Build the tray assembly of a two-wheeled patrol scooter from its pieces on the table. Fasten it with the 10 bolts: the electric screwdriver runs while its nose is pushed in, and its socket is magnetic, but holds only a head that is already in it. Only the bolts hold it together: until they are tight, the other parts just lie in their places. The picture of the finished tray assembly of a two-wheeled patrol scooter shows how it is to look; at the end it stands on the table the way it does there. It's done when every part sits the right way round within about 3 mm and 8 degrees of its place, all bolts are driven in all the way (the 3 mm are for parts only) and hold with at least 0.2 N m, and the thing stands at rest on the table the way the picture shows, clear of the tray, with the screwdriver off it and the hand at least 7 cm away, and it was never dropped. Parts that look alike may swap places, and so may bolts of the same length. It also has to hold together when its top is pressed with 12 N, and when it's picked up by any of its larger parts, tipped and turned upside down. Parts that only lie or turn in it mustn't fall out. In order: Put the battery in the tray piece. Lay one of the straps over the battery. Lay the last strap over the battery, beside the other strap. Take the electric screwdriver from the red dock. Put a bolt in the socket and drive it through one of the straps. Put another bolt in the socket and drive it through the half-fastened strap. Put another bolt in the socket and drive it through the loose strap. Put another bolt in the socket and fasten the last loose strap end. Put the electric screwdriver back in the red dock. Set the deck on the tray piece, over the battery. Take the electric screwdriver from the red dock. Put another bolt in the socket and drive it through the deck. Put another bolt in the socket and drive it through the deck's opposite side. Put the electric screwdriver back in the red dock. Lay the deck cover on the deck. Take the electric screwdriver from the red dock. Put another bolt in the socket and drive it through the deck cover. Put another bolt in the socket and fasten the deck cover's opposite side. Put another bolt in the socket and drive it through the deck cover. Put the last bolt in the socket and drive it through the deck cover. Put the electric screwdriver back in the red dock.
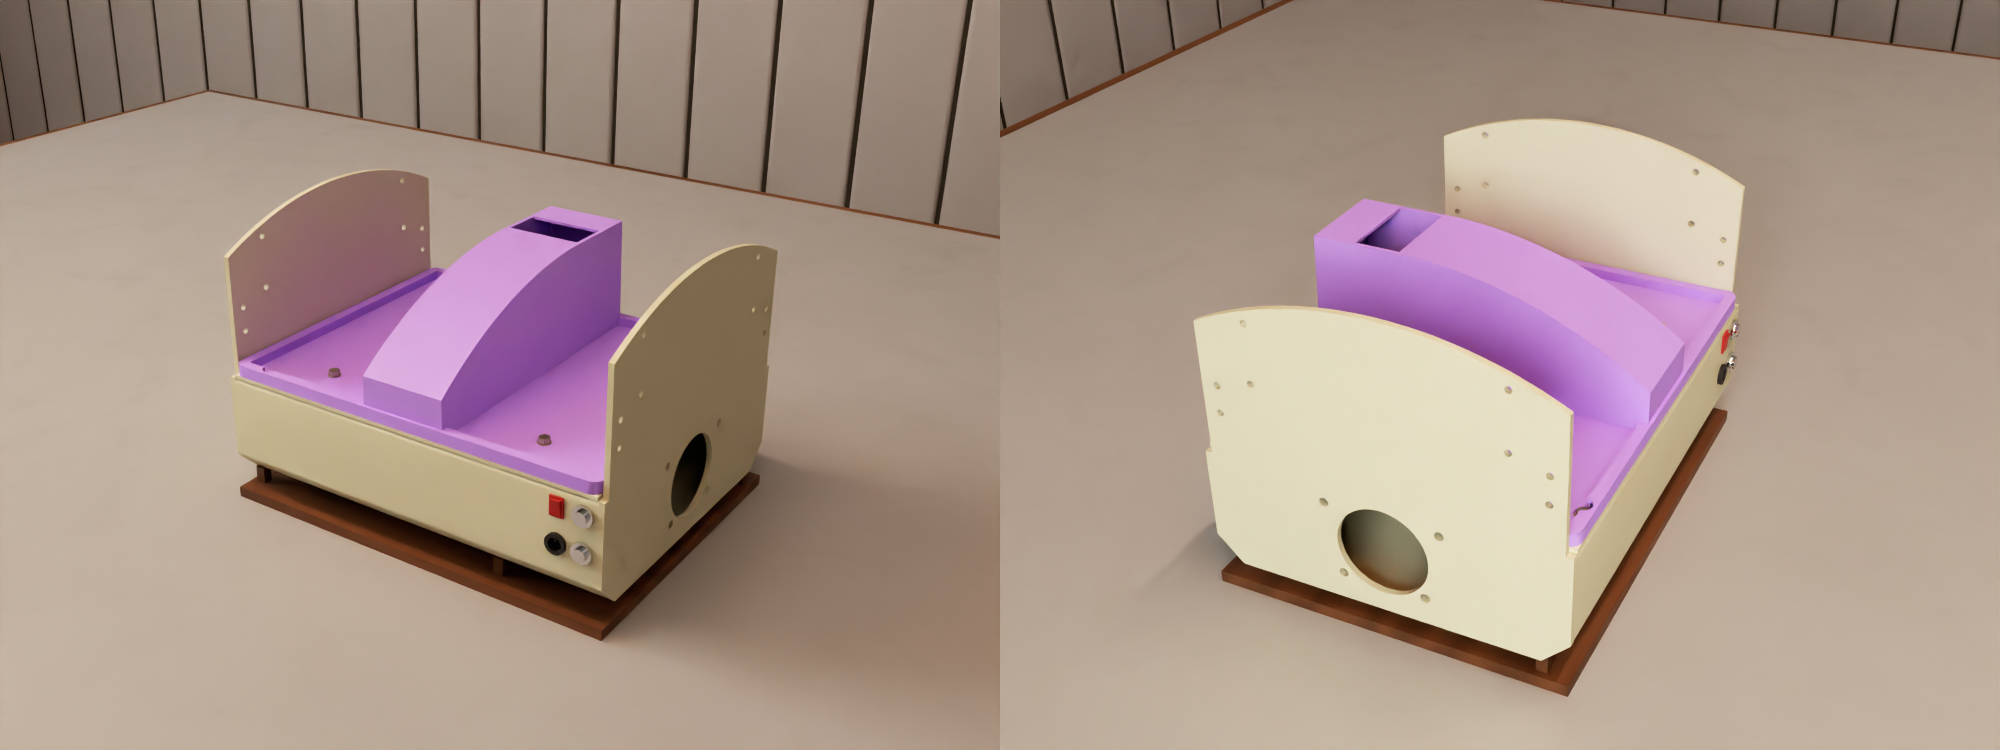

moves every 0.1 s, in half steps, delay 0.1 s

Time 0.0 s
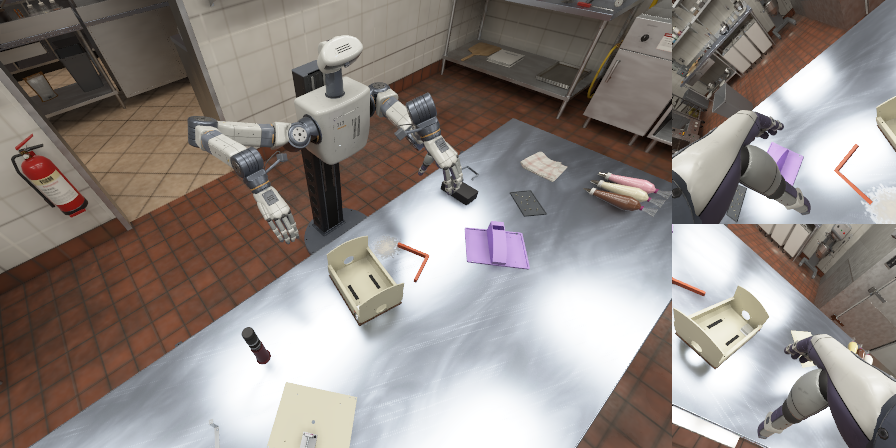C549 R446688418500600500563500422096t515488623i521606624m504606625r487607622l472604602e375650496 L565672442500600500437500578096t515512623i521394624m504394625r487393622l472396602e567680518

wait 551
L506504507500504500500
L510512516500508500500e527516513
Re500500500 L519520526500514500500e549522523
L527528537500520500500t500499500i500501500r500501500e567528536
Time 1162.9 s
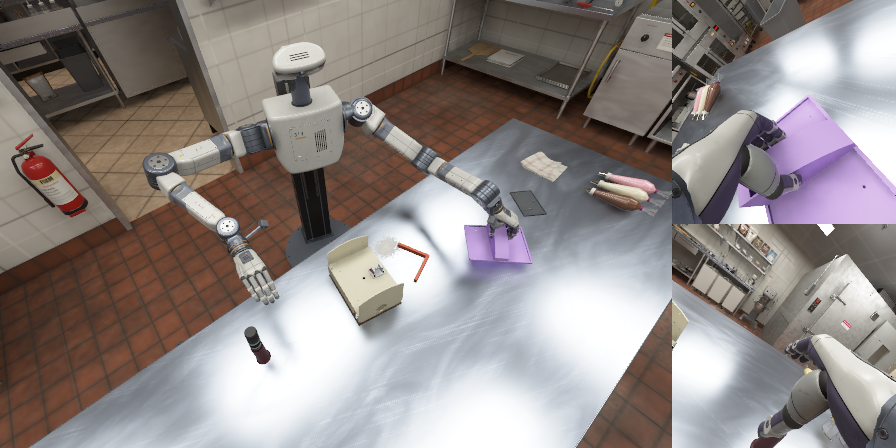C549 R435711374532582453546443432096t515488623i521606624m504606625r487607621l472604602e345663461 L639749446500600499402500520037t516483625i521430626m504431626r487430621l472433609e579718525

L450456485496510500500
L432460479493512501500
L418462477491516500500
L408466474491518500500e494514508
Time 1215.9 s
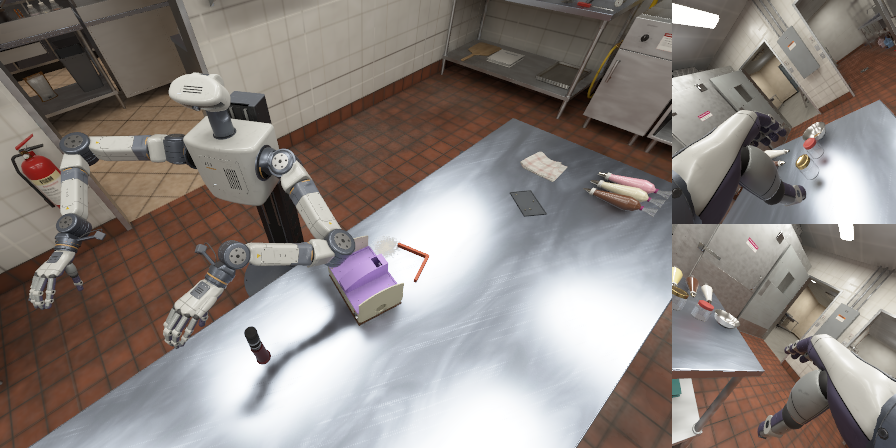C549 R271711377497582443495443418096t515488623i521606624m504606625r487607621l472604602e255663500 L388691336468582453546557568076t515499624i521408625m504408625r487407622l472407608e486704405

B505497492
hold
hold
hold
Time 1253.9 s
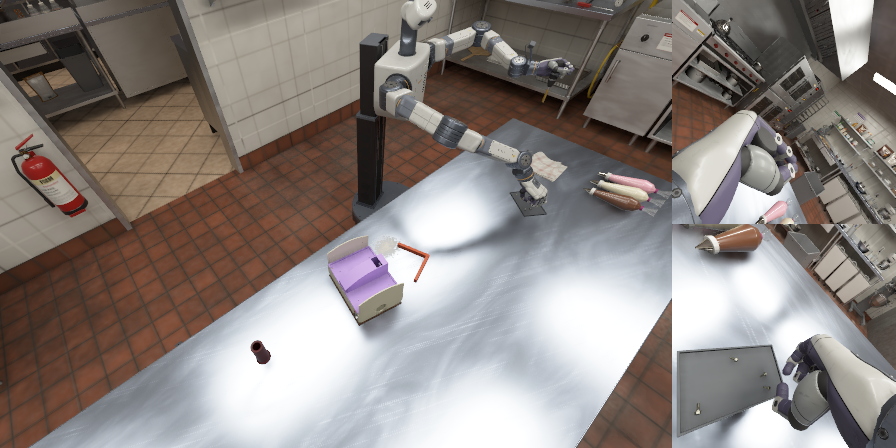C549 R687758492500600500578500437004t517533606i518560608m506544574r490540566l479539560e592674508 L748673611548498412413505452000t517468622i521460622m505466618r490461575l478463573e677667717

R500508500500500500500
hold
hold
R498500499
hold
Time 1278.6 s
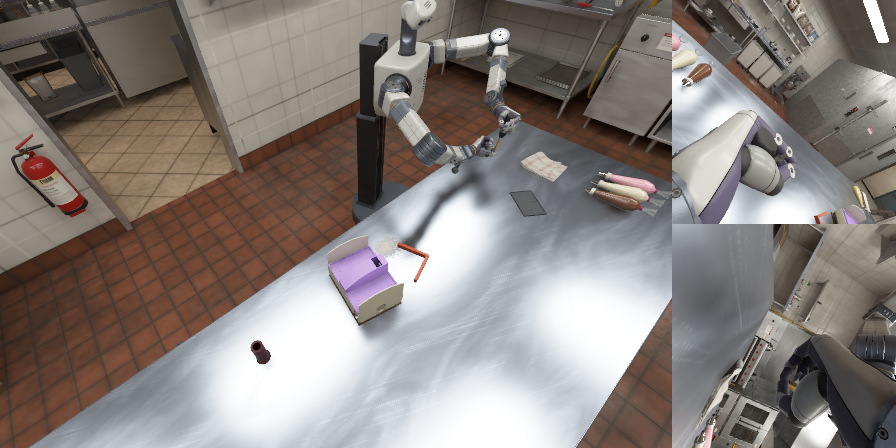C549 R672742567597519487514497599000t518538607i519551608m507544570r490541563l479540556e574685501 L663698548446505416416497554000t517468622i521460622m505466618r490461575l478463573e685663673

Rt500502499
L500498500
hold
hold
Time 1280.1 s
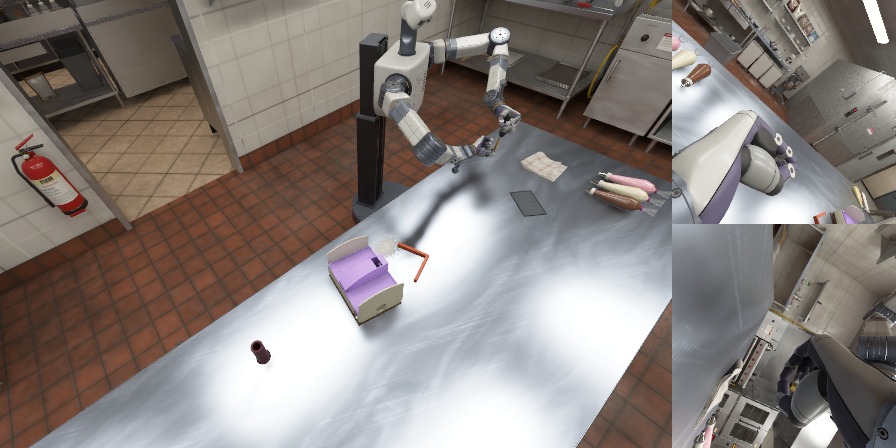C549 R672742567597519487514497599000t518538607i519551608m507544570r490541563l479540556e574685501 L663697548446505416416496554000t517468622i521460622m505466618r490461575l478463573e685662673

L502490501
L502490501
L500492500
L500494500
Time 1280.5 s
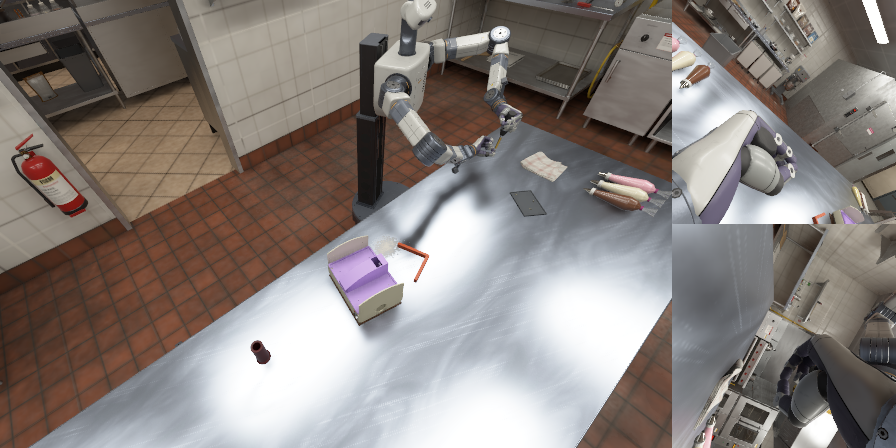C549 R672742567597519487514497599000t518538607i519551608m507544570r490541563l479540556e574685501 L664695547446505416416496554000t517468622i521460622m505466618r490461575l478463573e684661673

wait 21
Lt507481493
hold
hold
hold
hold
hold
hold
hold
hold
hold
hold
hold
hold
hold
hold
hold
hold
hold
hold
hold
Lt506481493
hold
hold
hold
hold
hold
hold
hold
hold
hold
hold
hold
hold
hold
hold
R499500497 L500498500
R496500494496500500500 L500494500
R493500488491500500500 L500490500501500498500
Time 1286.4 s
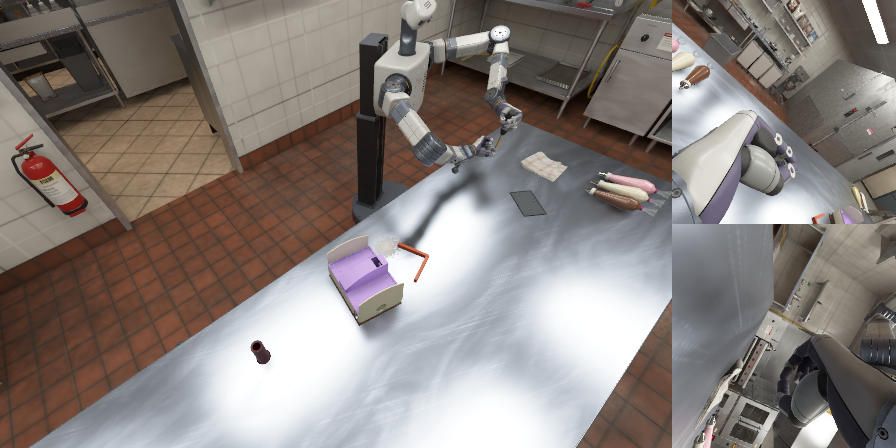C549 R672742566597519487514497599000t518538607i519551608m507544570r490541563l479540556e574685501 L664695547446505416416496554000t517468622i521460622m505466618r490461575l478463573e684661673

R488500479487500499500 L500486500501502498500
R483500470483498499500 L501490498498506495500
R478502463478498499500e459494488 L499500497495510491500
R477502456476498500500 L500516500493514486500
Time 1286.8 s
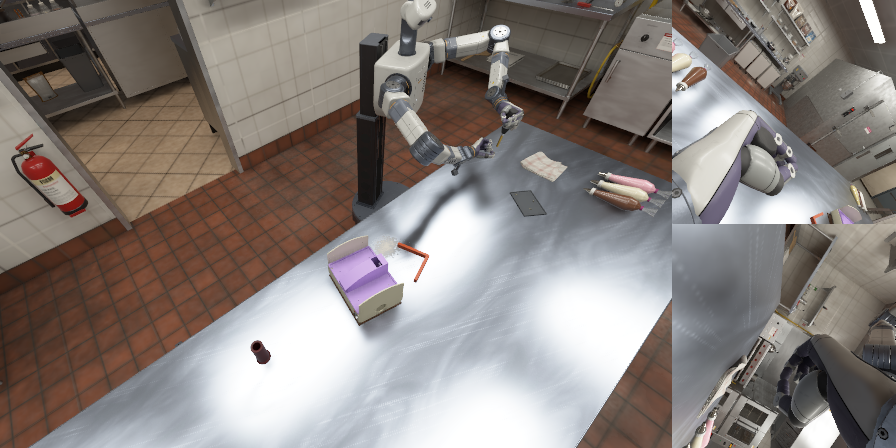C549 R669742561598516486513508599000t518538607i519551608m507544570r490541563l479540556e567683498 L664693547443505418418500557000t517468622i521460622m505466618r490461575l478463573e685663674

R476502453474498499500e450494490 L501530503491518482500e506580516
R477500456475500497500 L503540504490520480500e502578510
R478502463478500499500e457498493 L502548505491522478500e500548496
R480500466480498500500 L500548504491522478500
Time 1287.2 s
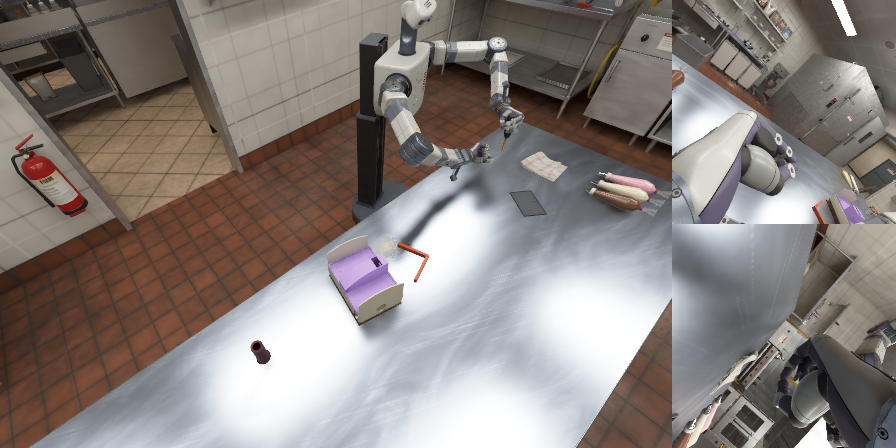C549 R663743551598512484512526596000t518538607i519551608m507544570r490541563l479540556e557682496 L663700548433507426427514567000t517468622i521460622m505466618r490461575l478463573e685678676

R484498468482498500500 L496542505490520480500
R486500473485500499500 L493536506491518482500
R489500481487500499500 L496526505495514487500
R494500490491500500500 L499516502498510490500
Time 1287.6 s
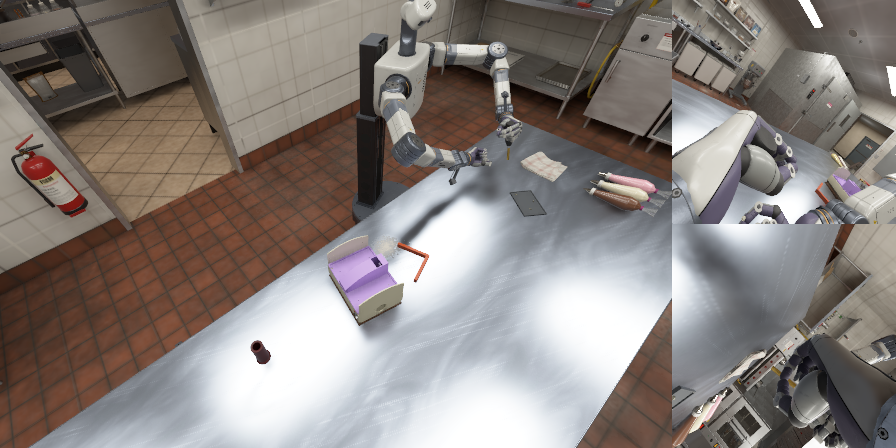C549 R660743545598510484512537592000t518538607i519551608m507544570r490541563l479540556e553681496 L663708549426511434439528574000t517468622i521460622m505466618r490461575l478463573e685678671

hold
R498500499
L499498502
hold
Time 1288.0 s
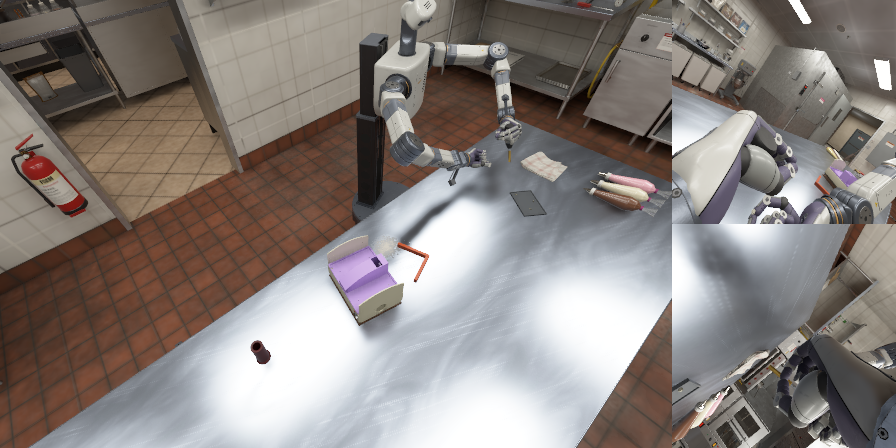C549 R659743544598510483512541591000t518538607i519551608m507544570r490541563l479540556e552680496 L663711549423513437443531576000t517468622i521460622m505466618r490461575l478463573e685677669

hold
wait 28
L498498499
L498492499497498501500
L496484498495494506500
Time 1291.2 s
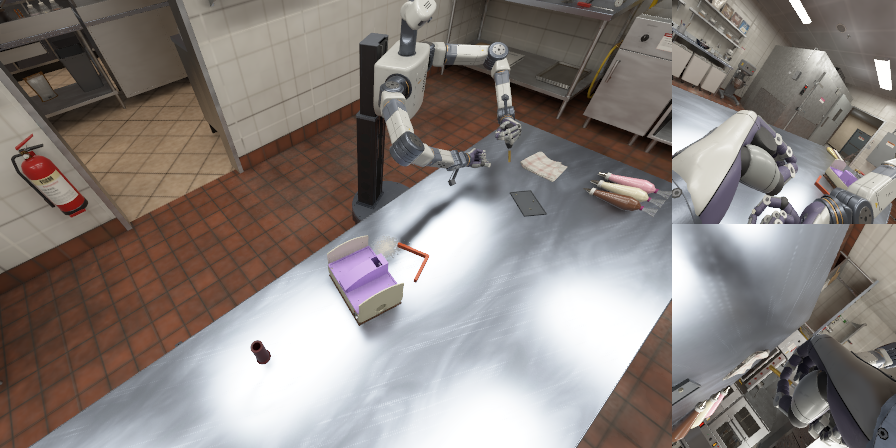C549 R659743544598510483512541591000t518538607i519551608m507544570r490541563l479540556e552680496 L662711549423513437443531576000t517468622i521460622m505466618r490461575l478463573e685677669

L494472499491490515500
L492462498488486521500
L491452500483480527500e496550522
L489444504479476534500
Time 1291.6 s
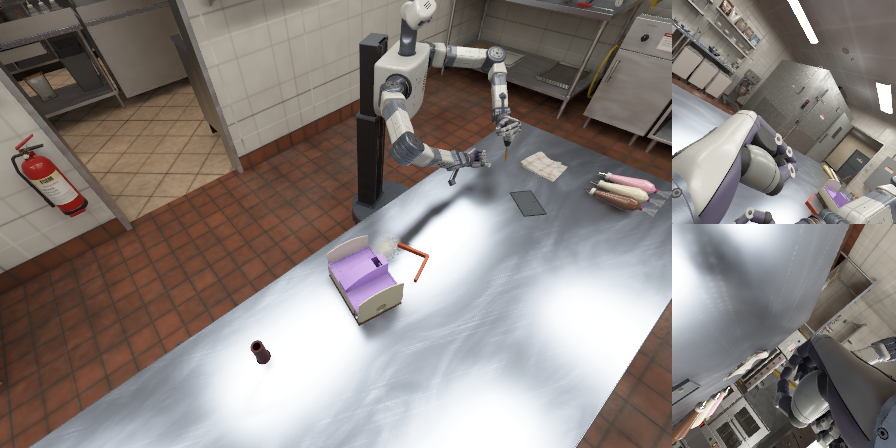C549 R659743544598510483512541591000t518538607i519551608m507544570r490541563l479540556e552680496 L661703548429497430432528568000t517468622i521460622m505466618r490461575l478463573e685683673

L489444506479476536500
L489452506479478534500
L488468503482480529500
L488484501487484523500
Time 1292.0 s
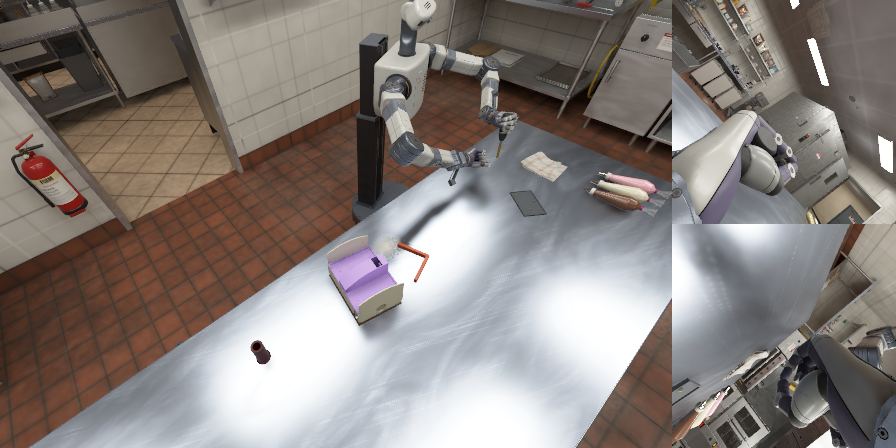C549 R659743544598510483512541591000t518538607i519551608m507544570r490541563l479540556e551680496 L660691549446469422416518551000t517468622i521460622m505466618r490461575l478463573e683696676

L491498500491490515500
L491506496494494508500
L494512495498496504500
L496512494499500502500
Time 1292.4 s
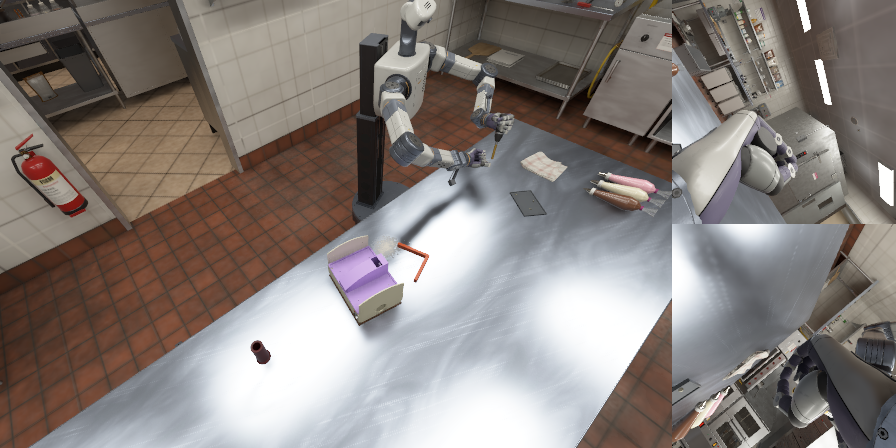C549 R659743544598510483512541591000t518538607i519551608m507544570r490541563l479540556e551680496 L658691549455459421411512544000t517468622i521460622m505466618r490461575l478463573e680703673

L497508496
R500498500 L498504499
Rt499502499 Li494515491
hold
